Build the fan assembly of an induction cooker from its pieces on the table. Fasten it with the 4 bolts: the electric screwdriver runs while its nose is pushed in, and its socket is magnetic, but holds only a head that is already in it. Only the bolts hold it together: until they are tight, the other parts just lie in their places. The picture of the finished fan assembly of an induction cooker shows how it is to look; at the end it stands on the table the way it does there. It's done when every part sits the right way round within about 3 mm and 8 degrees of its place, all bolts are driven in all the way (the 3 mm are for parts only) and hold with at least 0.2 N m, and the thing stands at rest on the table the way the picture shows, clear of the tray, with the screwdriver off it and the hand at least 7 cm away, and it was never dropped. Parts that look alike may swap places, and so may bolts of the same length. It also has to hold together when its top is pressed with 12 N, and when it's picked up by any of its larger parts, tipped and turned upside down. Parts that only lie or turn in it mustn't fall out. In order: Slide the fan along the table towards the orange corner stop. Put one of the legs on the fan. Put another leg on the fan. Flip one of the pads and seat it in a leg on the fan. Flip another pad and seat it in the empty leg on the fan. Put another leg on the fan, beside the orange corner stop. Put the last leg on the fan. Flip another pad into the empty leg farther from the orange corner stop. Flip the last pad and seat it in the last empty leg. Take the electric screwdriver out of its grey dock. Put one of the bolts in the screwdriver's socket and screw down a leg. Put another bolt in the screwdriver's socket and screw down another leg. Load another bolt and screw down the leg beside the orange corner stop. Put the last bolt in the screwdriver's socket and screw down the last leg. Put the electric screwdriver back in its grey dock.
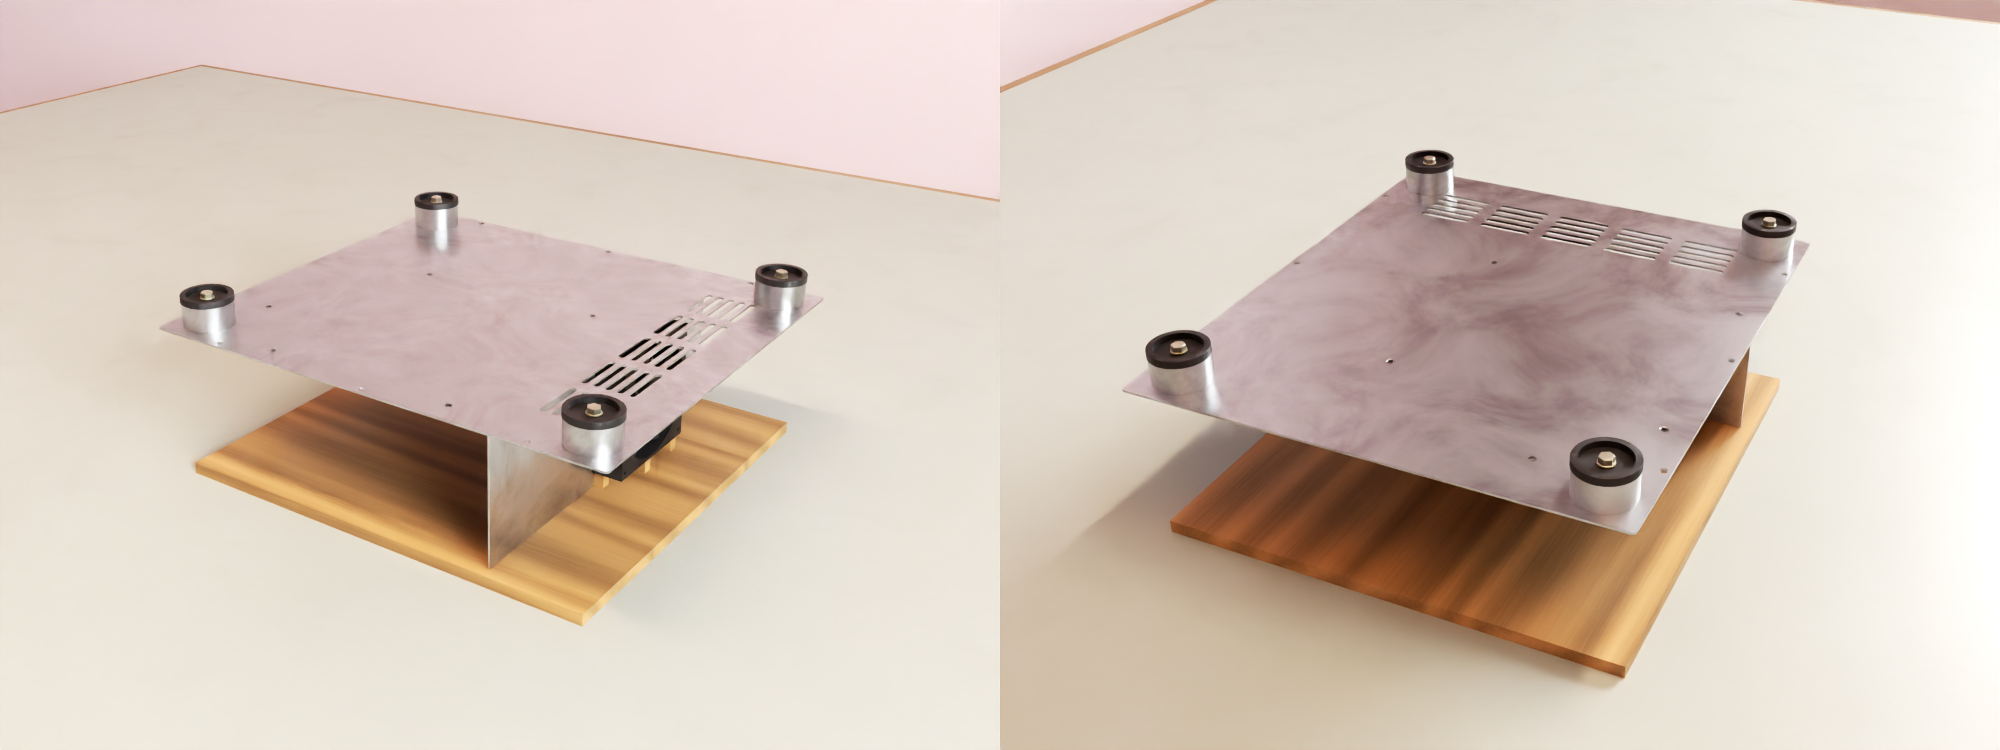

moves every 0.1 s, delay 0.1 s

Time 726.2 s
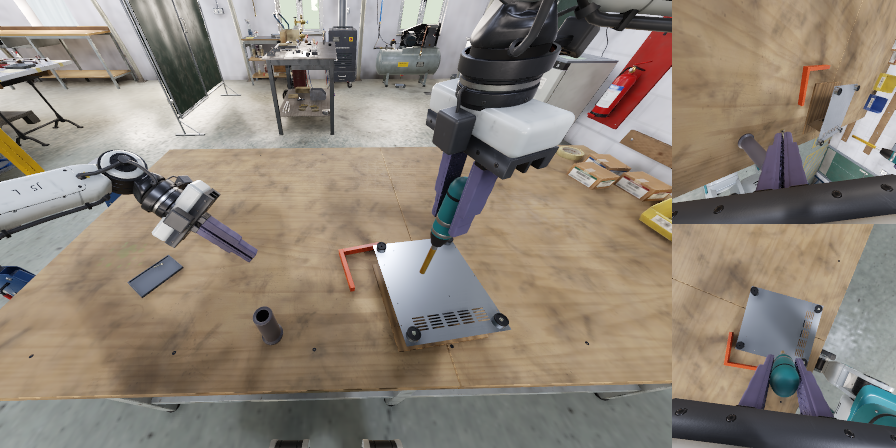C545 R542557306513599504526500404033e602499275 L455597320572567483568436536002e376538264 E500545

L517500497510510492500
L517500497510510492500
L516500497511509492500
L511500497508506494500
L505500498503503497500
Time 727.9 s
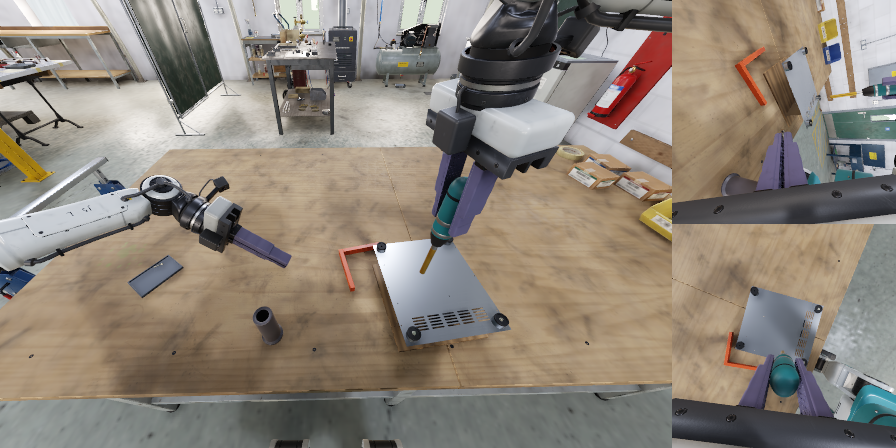C545 R542557306513599504526500404033e602499275 L475597316584550479546414480002e379548267 E500545

L515500498511507492500
L515500498510506492500
L515501497510506492500
L515501497511505492500
L515501498511505493500
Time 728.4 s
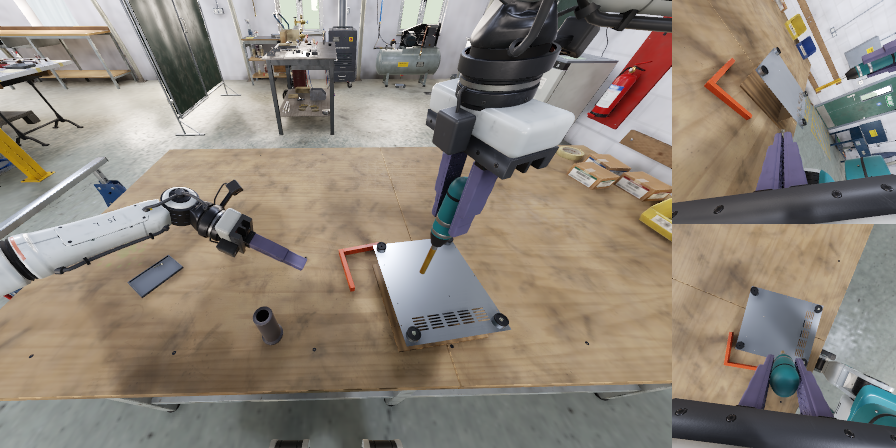C545 R542557306513599504526500404033e602499275 L483598315588541478529415457002e382554268 E500545

L515501497510505493500
L514501498510505493500
L513500499510504493500
L514500498510504493500
L514500498510504493500
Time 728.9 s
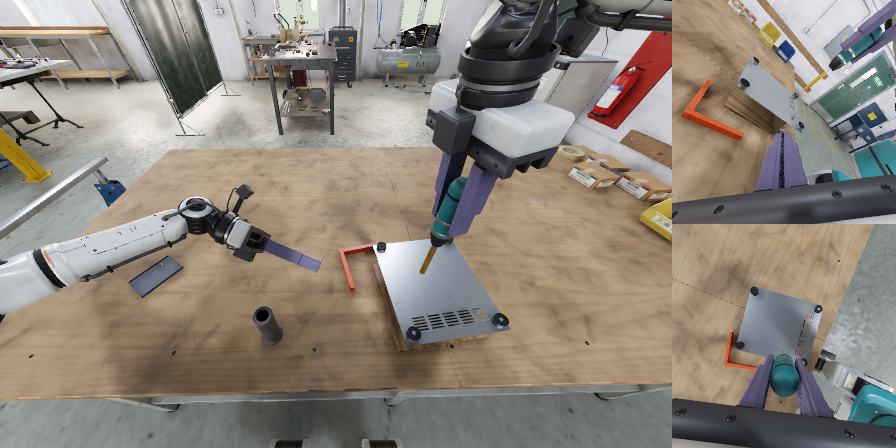C545 R542557306513599504526500404033e602499275 L491598314591533477513422438002e386560270 E500545

L513500498510503493500
L513501498510503493500
L513500498510503493500
L512500498509503494500
L512500498509503494500
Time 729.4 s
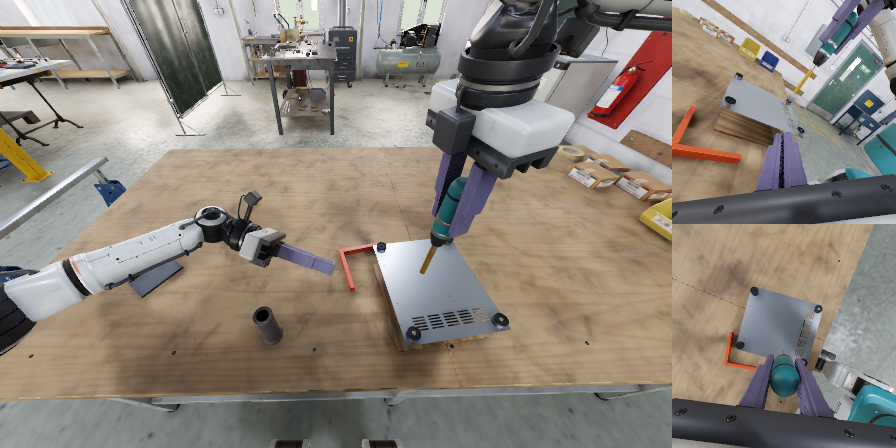C545 R542557306513599504526500404033e602499275 L499598313594526477499435424002e390566270 E500545

L513500498509503494500
L513501498509502494500
L512501498509502494500e507507501
L512500499509502494500
L512501499509502494500
